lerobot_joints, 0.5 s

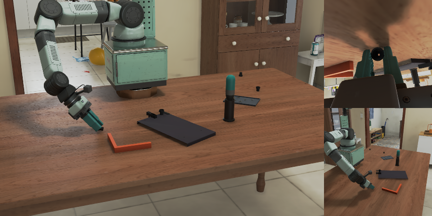R joints 80 82 46 93 -18 40 73, 392 -263 21, 29 61 -74, -90 43 0, 20. Camera 1975 -529 685, -89 30 -35, 32 95 -1
{"j1.pos": 80.1, "j2.pos": 81.5, "j3.pos": 45.6, "j4.pos": 93.0, "j5.pos": -17.6, "j6.pos": 40.0, "j7.pos": 72.6, "grip.pos": 21}

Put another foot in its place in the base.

{"j1.pos": 78.1, "j2.pos": 77.0, "j3.pos": 45.5, "j4.pos": 96.5, "j5.pos": -20.1, "j6.pos": 37.7, "j7.pos": 77.6, "grip.pos": 0}
